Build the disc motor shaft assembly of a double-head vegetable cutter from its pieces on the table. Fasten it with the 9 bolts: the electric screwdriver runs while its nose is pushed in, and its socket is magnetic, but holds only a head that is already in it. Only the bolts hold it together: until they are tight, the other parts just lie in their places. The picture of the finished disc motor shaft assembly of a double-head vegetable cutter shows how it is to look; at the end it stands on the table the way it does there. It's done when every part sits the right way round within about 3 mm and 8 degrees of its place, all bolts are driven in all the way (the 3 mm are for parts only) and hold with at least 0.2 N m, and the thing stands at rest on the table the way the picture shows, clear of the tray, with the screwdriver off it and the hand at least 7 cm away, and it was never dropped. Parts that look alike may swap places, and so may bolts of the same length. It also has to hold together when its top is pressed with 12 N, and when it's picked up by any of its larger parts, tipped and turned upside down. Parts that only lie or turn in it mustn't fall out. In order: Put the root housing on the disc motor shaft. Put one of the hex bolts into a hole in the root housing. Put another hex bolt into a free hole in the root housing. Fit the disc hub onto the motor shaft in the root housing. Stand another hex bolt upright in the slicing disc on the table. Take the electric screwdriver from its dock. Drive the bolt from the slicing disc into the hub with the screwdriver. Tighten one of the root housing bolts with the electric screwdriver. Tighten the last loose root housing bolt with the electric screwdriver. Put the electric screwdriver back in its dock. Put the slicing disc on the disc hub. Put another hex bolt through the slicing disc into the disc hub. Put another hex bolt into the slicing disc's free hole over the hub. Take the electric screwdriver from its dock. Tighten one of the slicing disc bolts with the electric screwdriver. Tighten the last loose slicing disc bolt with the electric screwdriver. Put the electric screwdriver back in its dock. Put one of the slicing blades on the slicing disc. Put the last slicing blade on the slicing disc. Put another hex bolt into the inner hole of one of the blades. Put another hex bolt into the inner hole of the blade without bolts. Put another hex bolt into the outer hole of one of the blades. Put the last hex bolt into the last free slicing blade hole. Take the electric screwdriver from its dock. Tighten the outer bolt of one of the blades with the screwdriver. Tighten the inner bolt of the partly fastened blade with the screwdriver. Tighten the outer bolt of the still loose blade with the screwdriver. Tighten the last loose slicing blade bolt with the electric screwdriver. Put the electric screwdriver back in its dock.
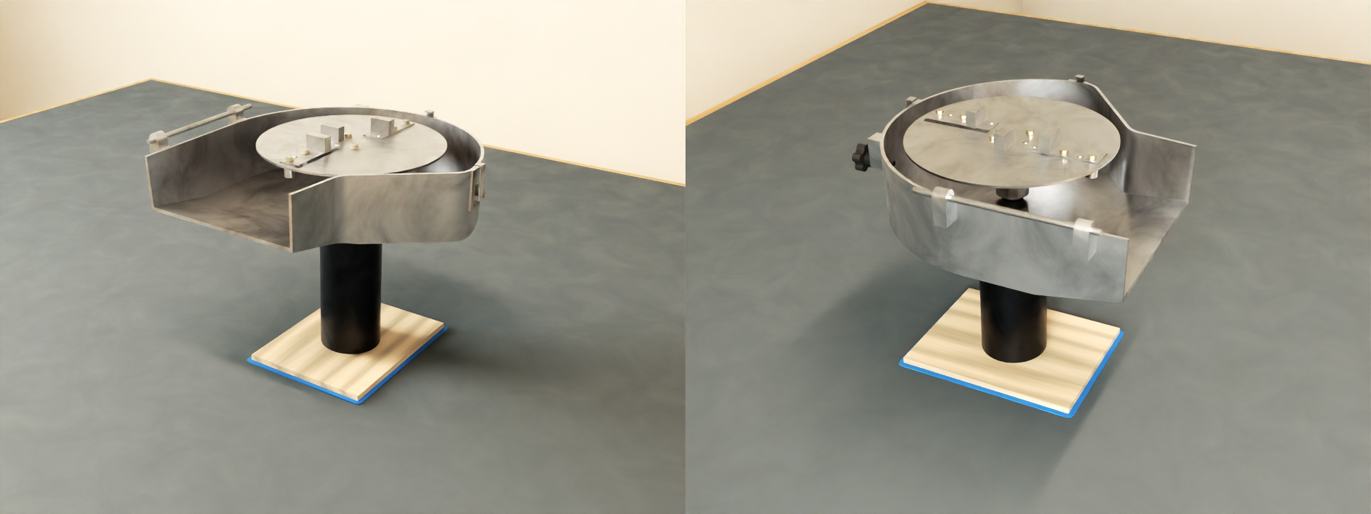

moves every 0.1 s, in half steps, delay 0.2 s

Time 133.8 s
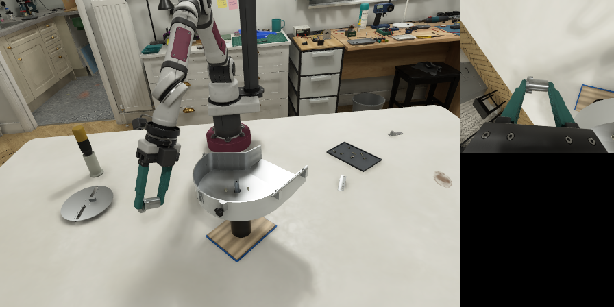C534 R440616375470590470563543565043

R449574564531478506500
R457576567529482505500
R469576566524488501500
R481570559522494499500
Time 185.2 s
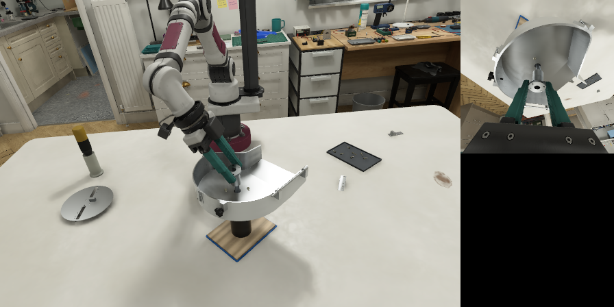C534 R491607385549587499535482592035

R501502508
R501502508
R501500508496500502500
R503500510491500505500
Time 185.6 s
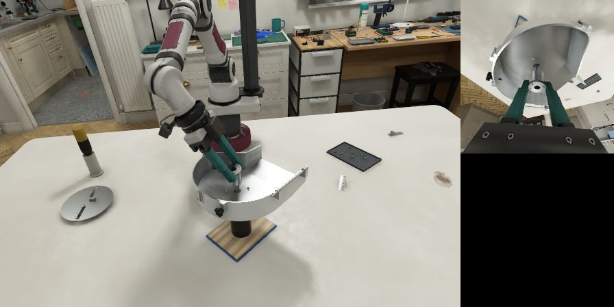C534 R492607386548588499535482592035

R503500508489498505500
R501500508489498505500
R501500506489500505500
R500498504491500505500
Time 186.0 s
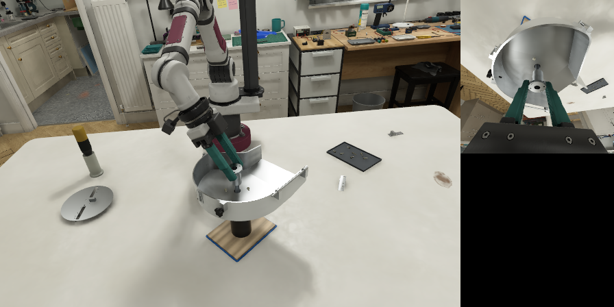C534 R492607387545589490535493593035

R500500502494498503500
R500502498
hold
hold
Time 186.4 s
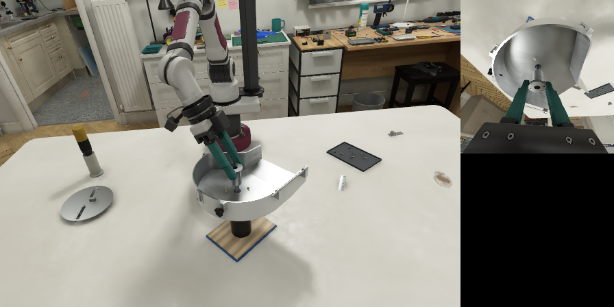C534 R492608387542589484535500594035

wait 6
R500502500
R500510500
R500514500498500502500
R500516498
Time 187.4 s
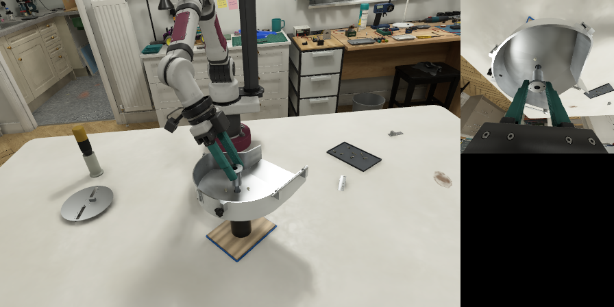C534 R492608387543589485535500594035

R500516498
R500514498
R500512498
hold
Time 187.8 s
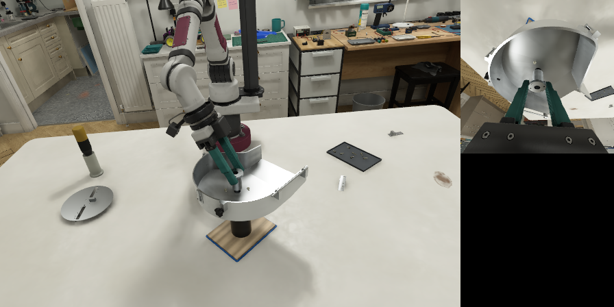C534 R492612387542589485535500594035

hold
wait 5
R500504498500500500514
hold
hold
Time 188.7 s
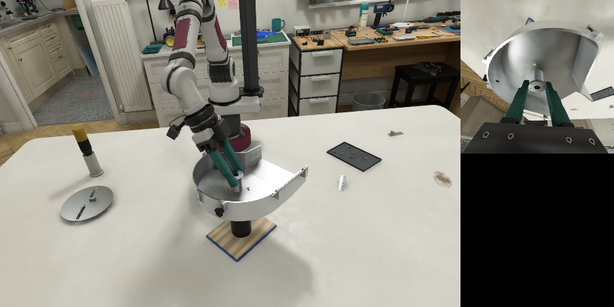C534 R492613387542589485535500594035

hold
hold
hold
hold
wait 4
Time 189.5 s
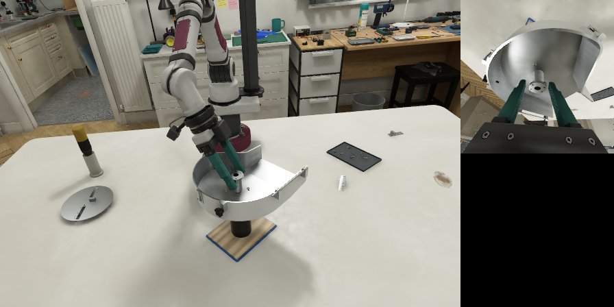C534 R492613387542589484535500594049

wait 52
R502494500
R508480497
R522470497502504498500
R551472504506510495500
R576482513509514491495
R590492526517518486500
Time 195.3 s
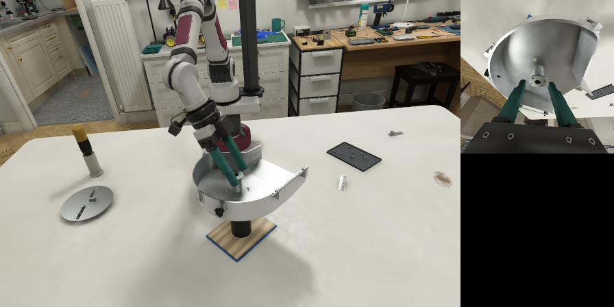C534 R495609387542589484536499593049

R597502541522520485491
R597504551526522485500
R591506560530524484495
R586510567535526486500
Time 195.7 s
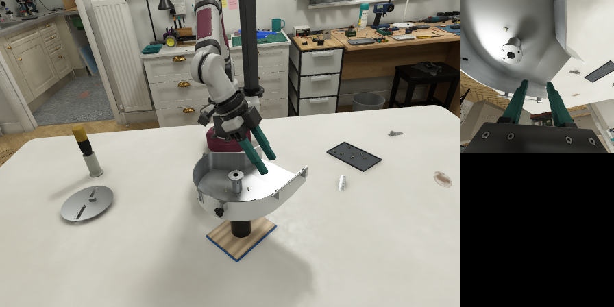C534 R513607392547587488547486587040

R583514571537528488496
R579518575541532489500
R573526578545534491496
R563532577547534493500
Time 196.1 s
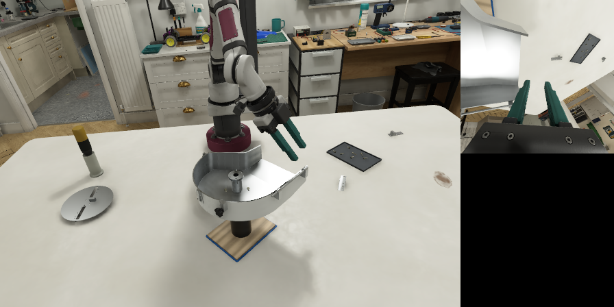C534 R533609407554584499561462570031

R555536572550534496495
R550538569550536498500
R548542567550536500500
R545542561551534502500
